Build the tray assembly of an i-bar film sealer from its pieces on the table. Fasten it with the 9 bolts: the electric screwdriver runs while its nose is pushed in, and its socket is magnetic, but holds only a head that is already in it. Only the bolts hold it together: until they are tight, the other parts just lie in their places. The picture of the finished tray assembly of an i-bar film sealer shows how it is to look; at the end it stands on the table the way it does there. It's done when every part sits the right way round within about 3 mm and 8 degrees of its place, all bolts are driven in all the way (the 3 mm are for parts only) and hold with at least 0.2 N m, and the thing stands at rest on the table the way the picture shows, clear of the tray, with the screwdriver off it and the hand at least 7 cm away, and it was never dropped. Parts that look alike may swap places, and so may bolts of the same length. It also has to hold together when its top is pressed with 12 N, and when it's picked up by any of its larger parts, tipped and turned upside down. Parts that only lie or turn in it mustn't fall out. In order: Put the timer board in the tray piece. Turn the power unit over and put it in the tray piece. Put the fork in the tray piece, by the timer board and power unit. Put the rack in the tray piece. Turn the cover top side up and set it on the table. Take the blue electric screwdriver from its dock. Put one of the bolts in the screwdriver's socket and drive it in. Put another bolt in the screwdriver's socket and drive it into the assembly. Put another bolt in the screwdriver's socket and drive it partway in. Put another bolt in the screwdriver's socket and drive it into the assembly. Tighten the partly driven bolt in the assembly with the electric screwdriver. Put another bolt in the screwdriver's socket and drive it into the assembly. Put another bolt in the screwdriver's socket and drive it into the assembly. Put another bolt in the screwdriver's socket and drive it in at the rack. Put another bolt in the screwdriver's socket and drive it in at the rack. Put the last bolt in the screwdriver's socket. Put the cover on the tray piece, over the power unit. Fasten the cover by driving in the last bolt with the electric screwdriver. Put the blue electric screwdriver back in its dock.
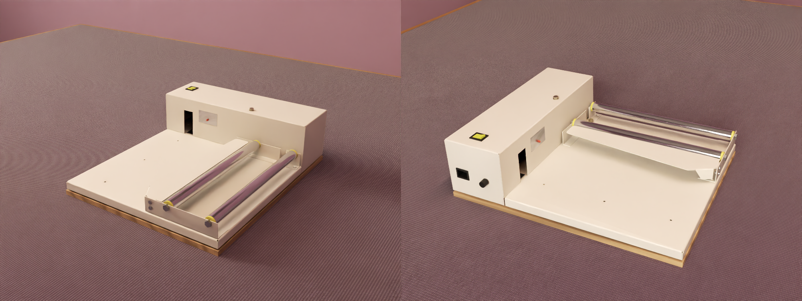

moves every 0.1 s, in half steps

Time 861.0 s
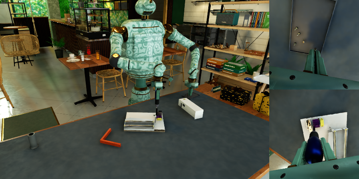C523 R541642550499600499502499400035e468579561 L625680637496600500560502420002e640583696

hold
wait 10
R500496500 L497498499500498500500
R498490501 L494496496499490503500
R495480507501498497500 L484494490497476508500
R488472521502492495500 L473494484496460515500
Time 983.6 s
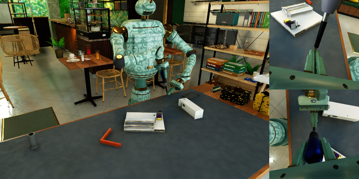C523 R557619596526596514567493426035e475581562 L566659600429555455447501585002e632595683

L498490501
L500492500
hold
L499496498
hold
hold
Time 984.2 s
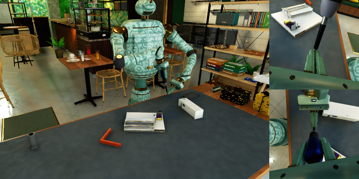C523 R557619595526596514567493426035e475581562 L566657600429555455447501585002e633594683

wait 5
L497498499
hold
L499498498
L502496499
L503496501
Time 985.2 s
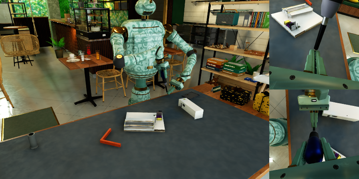C523 R557619595526596514567492426035e475581562 L566657599429555455447501585002e632594682

R499500503502504499500 L504496503
R499500503505518502500 L500496504
R498500501507530505500 L498496505
R500500500510534506500 L495498503
R502502499510536506500 L494498501
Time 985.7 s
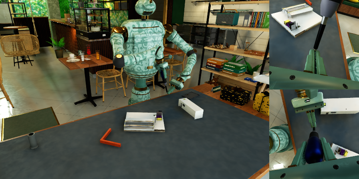C523 R557619595526596514553498415035e475580562 L566657600430555455447501585002e633594683

R501500502510540506500 L494498496
R501500502512546506500 L497498495
R502500504512550507500 L503496496
R501500502515552508500 L504496500
R499500503515556508500e500500500 L504494503
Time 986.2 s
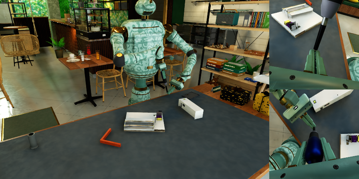C523 R558619595526596514507513401035e475578561 L566657599429555455447501585002e633594682

R497500504516560510500 L500496504
R499502503517562512500
R501502502517562512500 L499498503
R501500502514562511500 L499500503
R501498502514560511500 L497500499
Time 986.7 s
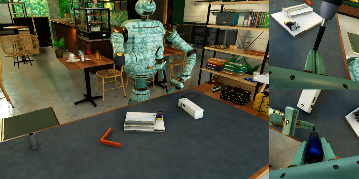C523 R558619595525596514450525417035e475577560 L566657600429555455447501585001e633594683

R500498500514558511500
R501498502510544506500e503500501 L499498498
R500498500503510501500 L500496500
R500498500496484495500 L499496503
R498500501496484495500
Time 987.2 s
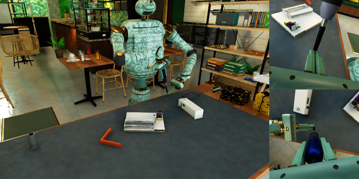C523 R558619594525596514437527427035e476576560 L566657600429555455447501585001e633594683

R500500500497494499500
hold
hold
hold
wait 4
L500498500500500500514
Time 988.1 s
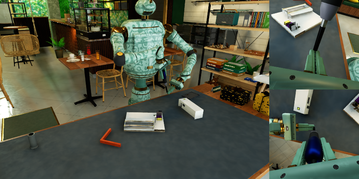C523 R558620594524596514438527426035e476576560 L566657600429555455447501585001e633594683

L498498501500500500511
R499498503
R499496503 L501500502
hold
hold
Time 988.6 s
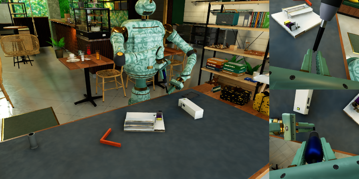C523 R558620594524596514438526426035e476576560 L566657600429555455447501585012e633594683

hold
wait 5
R498496501
R497490499
R495484498 L502500504498502496500
R488480493500498500500 L509504509494506492500
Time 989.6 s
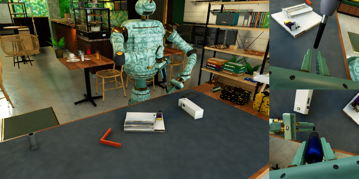C523 R557618594524596514438526426035e476575560 L566657600430556455448503585012e633594683

R479478484498496501500 L518508520490514483500
R466484470496492502500 L530512530484522472500
R452494456494488501500 L542516537479530461500
R441506442492484502500 L551520547478538453500
R431514435491480504500 L557522550477546451500
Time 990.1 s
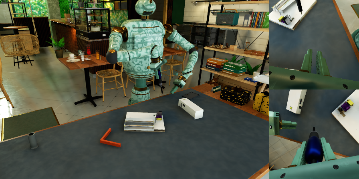C523 R547616585522597512444523420035e464572558 L575661609438568461473528592012e637589687

R428522433492478506500 L563524552479550450500
R430524432492480506500e433504512 L563524552481552451500
R429520430490480507500 L563522554482554453500
R427520431490478507500 L562522555485558454500e517472516
R424520430492478506500 L563522557489560454500
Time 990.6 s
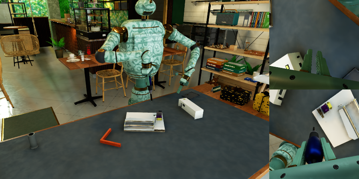C523 R526623565514599508463512408035e446571561 L594668625458587475542543580012e642581693

R426520429492480506500 L563522554493560457500
R427520431492480506500 L564522556494562461500
R427520431492478506500 L564522556497564461500
R429520430492478506500 L564520556501564464500
R428522428492478506500 L563520554504564467500
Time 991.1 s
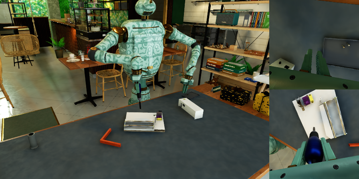C523 R506629546507600503481505402035e433569566 L612674640481598490590522538012e644577698

R428522428495478507500 L560520551507562468500
R430522432495480507500 L551520547507554472500
R434526436495480507500 L540520536508542480500
R443526445494482505500 L527518525507528488500
R457522456495486504500 L515514513503516492500
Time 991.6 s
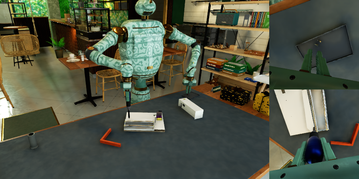C523 R489637530501600500499500400035e428569568 L623680649497600500600503500012e644576699

R470520470495490504500 L505510506
R486514485
R495508494
R500502500 L500500500
R501500502
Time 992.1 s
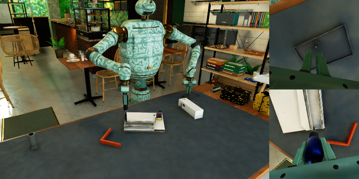C523 R486640526500600499502499400035e428570569 L624681650498600500600502499012e644577699

hold
hold
hold
hold
hold
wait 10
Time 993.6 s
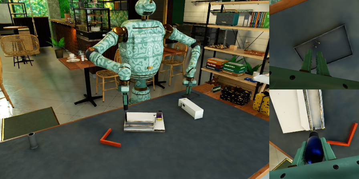C523 R486640526500600499502499400035e428570569 L624681650498600500600502500012e644577699

hold
hold
hold
hold
hold
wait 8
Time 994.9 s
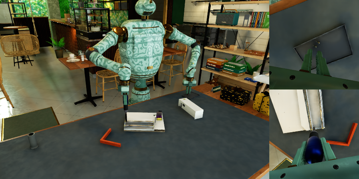C523 R486640526500600499502499400035e428570569 L624681650498600500600502500012e644577699

hold
hold
hold
hold
hold
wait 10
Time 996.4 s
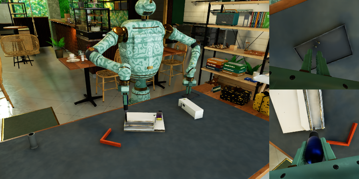C523 R486640526500600499502499400035e428570569 L624681650498600500600502500012e644577699

hold
hold
hold
hold
hold
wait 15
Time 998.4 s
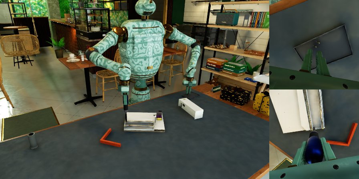C523 R486640526500600499502499400035e428570569 L624681650498600500600502500012e644577699

R500498500 L501500502502500499504
R501500497 L502504504
R502504495 L500508504500500500500
R503504496 L501510506
R502504499 L501508506
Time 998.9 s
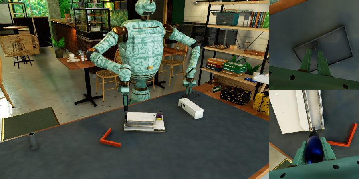C523 R487641526500600499502499400035e429571568 L624682651498600500600502500016e644577699

R500504500 L499508507500498500500
R500506500 L499510507
R500504500 L500510504
R500502500 L499510503
R500502500 L498508501
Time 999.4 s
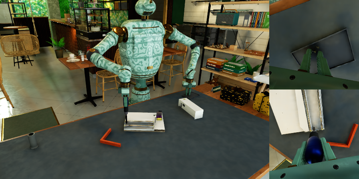C523 R487643525500600499502499400035e430572568 L624685652498600500600502500016e643579699

L498506501
R500500500 L501504502
R500502500
R500504500
R500498500
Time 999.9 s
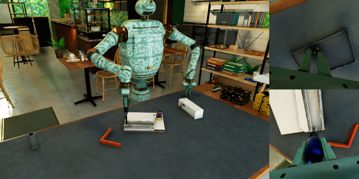C523 R487643525500600499502499400035e430572568 L624686652498600500600502500016e643579698

hold
hold
hold
hold
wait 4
R497498504
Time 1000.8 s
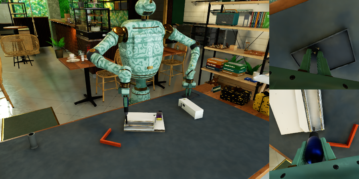C523 R487643525500600499502499400035e430572568 L624686652498600500600502500016e643579698

hold
hold
R499500498
hold
R502498499
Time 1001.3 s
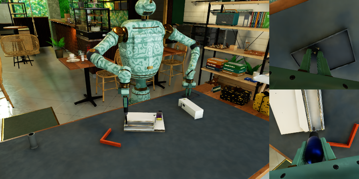C523 R487644525500600499502499400035e430572568 L624686652498600500600502500016e643579698

R504498500
hold
R503498501
R502498504
R500500504
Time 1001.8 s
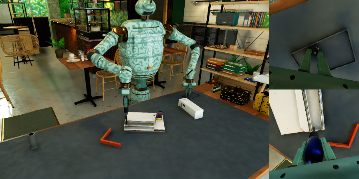C523 R487644526499600499502499400035e430572568 L624686652498600500600502500016e643579698

R497500504
R496500502
R496500500
R496500497
hold
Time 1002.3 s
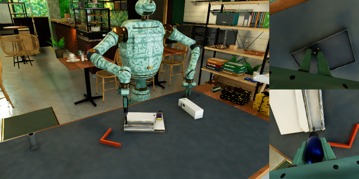C523 R486644526500600499502499400035e430572569 L624686652498600500600502500016e643579698

R502498499
hold
R503498501
hold
hold
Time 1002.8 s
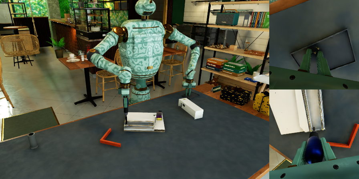C523 R487644526499600499502499400035e430572568 L624686652498600500600502500016e643579698

hold
Re501514506
hold
hold
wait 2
R500502500
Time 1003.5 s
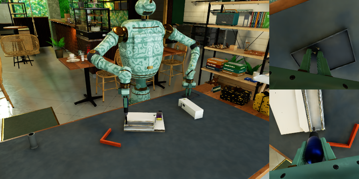C523 R487644526499600499502499400035e430574569 L624686652498600500600502500016e643579698

R499504503 L500498500500500500497
R497508504 L500498500500500500496
R497510504 L500500500500500500509
L500500500500500500497
R499508503
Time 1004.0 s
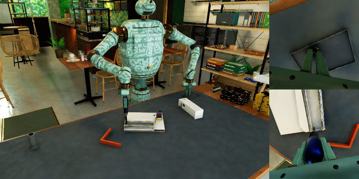C523 R487645526500600498502498400035e430574570 L624686652498600500600502500011e643579698

hold
R498508501
hold
L499498498500500500496
R499508503 L497496499500500500509
